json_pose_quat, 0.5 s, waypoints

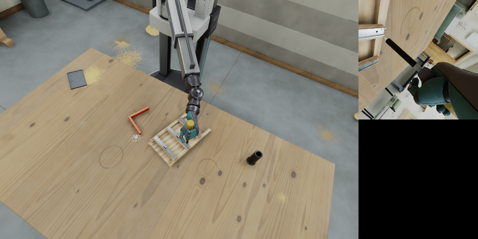R 754 469 167, 94 -32 -14, 29 94 -18, 0, tips 36 64 103, 19 31 74, 6 29 74, -8 26 68, -20 27 68. Base. Camera 1121 610 943, -50 -21 -84, -49 87 7
{"arm": {"position": [0.754, 0.469, 0.167], "rotation": [0.634, 0.056, 0.753, -0.166], "gripper": 0.000, "thumb": [0.036, 0.064, 0.103], "index": [0.019, 0.031, 0.074], "middle": [0.006, 0.029, 0.074], "ring": [-0.008, 0.026, 0.068], "little": [-0.020, 0.027, 0.068]}, "base": [0.000, 0.000, 0.000]}

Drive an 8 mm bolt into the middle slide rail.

{"arm": {"position": [0.754, 0.474, 0.154], "rotation": [0.641, 0.039, 0.748, -0.167], "thumb": [0.033, 0.066, 0.101], "index": [0.020, 0.030, 0.065], "ring": [-0.008, 0.029, 0.055], "little": [-0.017, 0.027, 0.050]}}
